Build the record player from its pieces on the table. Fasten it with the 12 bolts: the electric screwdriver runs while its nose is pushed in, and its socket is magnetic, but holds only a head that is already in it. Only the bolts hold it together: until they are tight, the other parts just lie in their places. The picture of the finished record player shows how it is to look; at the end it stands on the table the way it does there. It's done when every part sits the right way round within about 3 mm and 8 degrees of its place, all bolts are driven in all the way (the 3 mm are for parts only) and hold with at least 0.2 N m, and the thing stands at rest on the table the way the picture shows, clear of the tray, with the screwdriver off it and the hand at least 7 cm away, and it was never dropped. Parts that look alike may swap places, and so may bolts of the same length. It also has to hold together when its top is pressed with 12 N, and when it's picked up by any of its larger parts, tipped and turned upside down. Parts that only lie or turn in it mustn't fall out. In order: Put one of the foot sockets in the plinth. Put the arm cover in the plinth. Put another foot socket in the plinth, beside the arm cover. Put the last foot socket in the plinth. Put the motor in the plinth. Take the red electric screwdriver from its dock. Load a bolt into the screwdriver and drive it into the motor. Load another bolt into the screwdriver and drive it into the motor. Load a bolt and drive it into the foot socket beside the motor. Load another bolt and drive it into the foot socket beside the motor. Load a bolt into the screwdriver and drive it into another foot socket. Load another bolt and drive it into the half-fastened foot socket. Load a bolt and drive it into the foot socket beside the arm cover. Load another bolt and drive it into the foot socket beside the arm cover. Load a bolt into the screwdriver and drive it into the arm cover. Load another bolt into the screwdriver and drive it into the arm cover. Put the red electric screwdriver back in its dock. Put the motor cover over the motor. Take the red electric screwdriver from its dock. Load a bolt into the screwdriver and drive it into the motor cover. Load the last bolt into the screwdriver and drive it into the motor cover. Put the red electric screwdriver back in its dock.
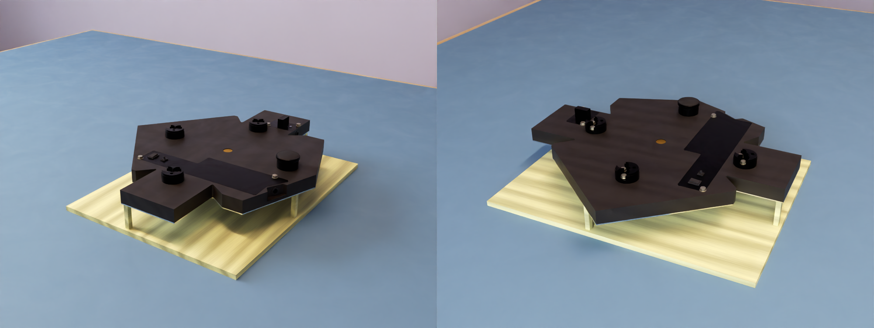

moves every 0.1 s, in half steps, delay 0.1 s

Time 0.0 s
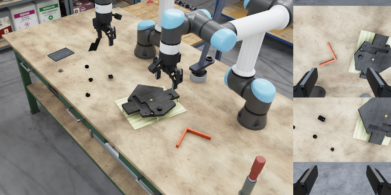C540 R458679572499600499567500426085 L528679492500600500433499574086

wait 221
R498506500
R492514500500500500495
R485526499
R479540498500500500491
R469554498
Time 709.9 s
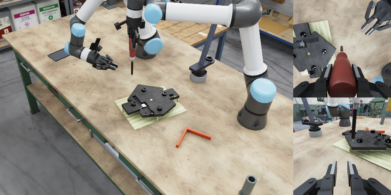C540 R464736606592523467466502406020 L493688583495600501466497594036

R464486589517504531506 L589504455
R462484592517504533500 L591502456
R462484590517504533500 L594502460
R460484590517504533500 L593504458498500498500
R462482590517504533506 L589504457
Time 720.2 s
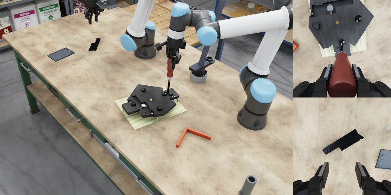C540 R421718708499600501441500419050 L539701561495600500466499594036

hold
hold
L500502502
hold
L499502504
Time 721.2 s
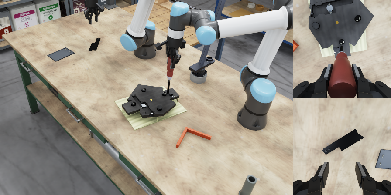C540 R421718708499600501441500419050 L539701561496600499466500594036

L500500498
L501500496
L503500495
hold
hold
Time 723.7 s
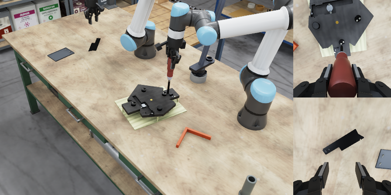C540 R421718708499600501441500419050 L539701561495600500466499594036

L500502500
L500504500
L500508500
L500510500
hold
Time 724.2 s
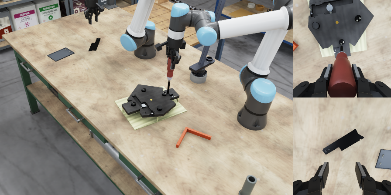C540 R421718708499600501441500419050 L539702561495600500466499594036

L500508500
hold
hold
hold
L500508500
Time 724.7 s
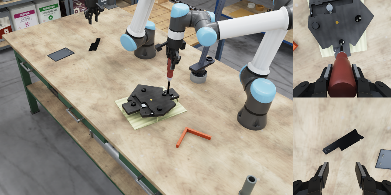C540 R421718708499600501441500419050 L539702561495600500466499594036

hold
hold
hold
hold
hold
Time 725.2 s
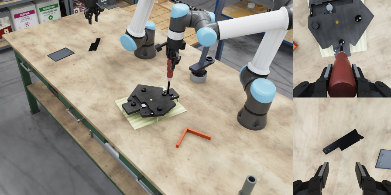C540 R421718708499600501441500419050 L539702561496600500466499594036

hold
hold
hold
hold
hold
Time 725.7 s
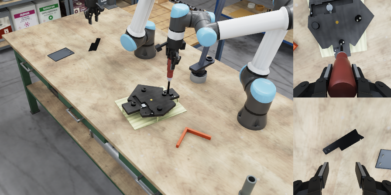C540 R421718708499600501441500419050 L539702561496600500466499594036

hold
hold
hold
L500504502
hold
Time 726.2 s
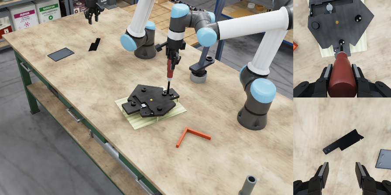C540 R421718708499600501441500419050 L539702561496600500466499594036

L500506502
hold
L500506500
hold
L500506500
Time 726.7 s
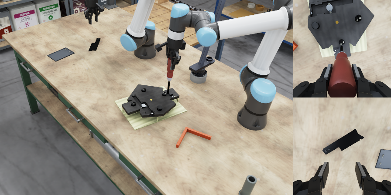C540 R421718708499600501441500419050 L539702561495600499466499594036

L500506500
hold
L500506500
hold
L500506500
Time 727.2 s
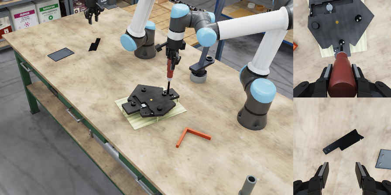C540 R421718708499600501441500419050 L539702561496600500466499594036

hold
L500506500
hold
L500508500
hold
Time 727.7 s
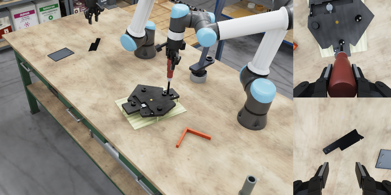C540 R421718708499600501441500419050 L539703561496600500466499594036

hold
hold
hold
hold
hold
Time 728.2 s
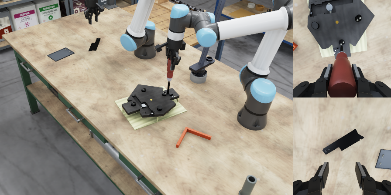C540 R421718708499600501441500419050 L539703561496600500466499594036

hold
hold
hold
hold
hold
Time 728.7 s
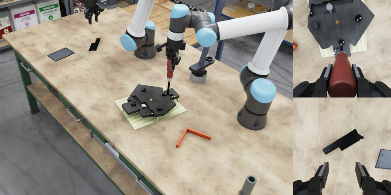C540 R421718708499600501441500419050 L539703561496600500466499594036

hold
hold
hold
hold
hold
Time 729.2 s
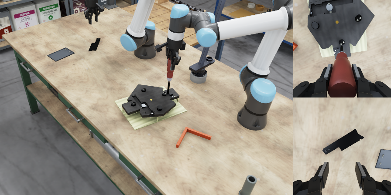C540 R421718708499600501441500419050 L539703561496600500466499594036

hold
hold
hold
hold
hold
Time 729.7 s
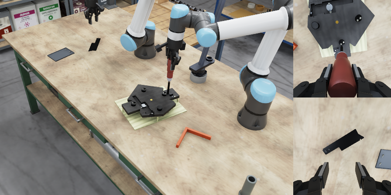C540 R421718708499600501441500419050 L539703561496600500466499594036

hold
hold
hold
hold
hold
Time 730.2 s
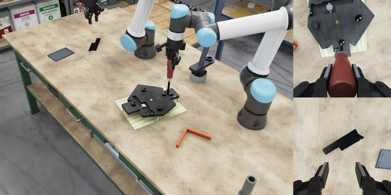C540 R421718708499600501441500419050 L539703561496600500466499594036

hold
hold
hold
hold
hold
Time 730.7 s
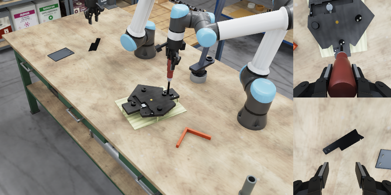C540 R421718708499600501441500419050 L539703561496600500466499594036

hold
hold
hold
hold
hold
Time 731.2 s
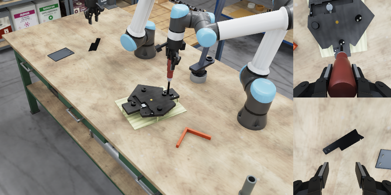C540 R421718708499600501441500419050 L539703561496600500466499594036

hold
hold
hold
hold
hold
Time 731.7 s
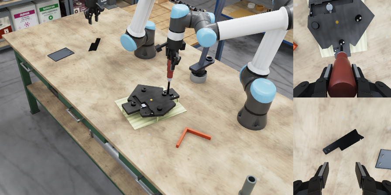C540 R421718708499600501441500419050 L539703561496600500466499594036

hold
hold
hold
hold
hold
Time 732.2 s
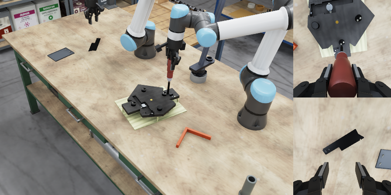C540 R421718708499600501441500419050 L539703561496600500466499594036

hold
hold
hold
hold
hold
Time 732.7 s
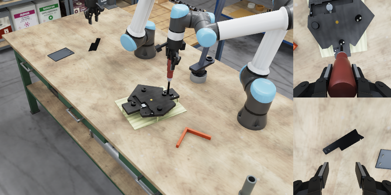C540 R421718708499600501441500419050 L539703561496600500466499594036

hold
hold
hold
hold
hold
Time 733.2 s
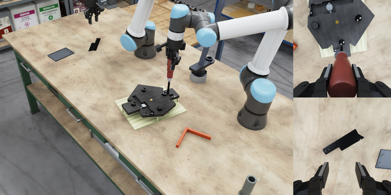C540 R421718708499600501441500419050 L539703561496600500466499594036

hold
hold
hold
hold
hold
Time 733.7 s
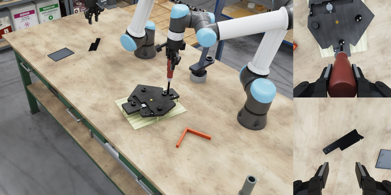C540 R421718708499600501441500419050 L539703561496600500466499594036

hold
hold
hold
hold
hold
